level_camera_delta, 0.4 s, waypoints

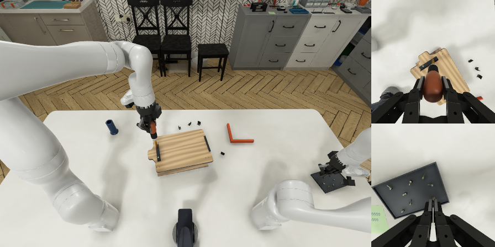R 666 775 326, 0 100 0, -100 0 7, 2. L -146 557 446, 0 100 -1, 36 1 93, 34. Camera 1581, 0 77 63, 100 0 0

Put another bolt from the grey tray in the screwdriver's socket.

R500500500500500500498 L500497501501500500466
